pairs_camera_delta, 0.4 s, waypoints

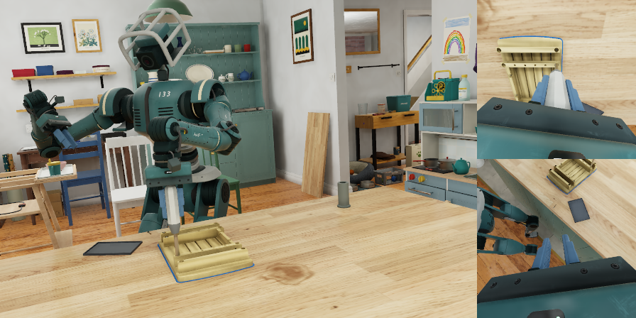R -577 -49 1458, 64 75 -14, -24 3 -97, 24. L -164 133 1065, 8 98 16, -99 10 -10, 30. Base. Camera 447, -8 -98 -16

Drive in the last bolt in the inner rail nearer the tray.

R: position x=+0 y=+0 z=-1 | L: position x=-1 y=-17 z=-1 rotation rx=+0.3 ry=+0.0 rz=+0.2 grip=-30 | base forward=+0 left=+0 turn_left=+0.0
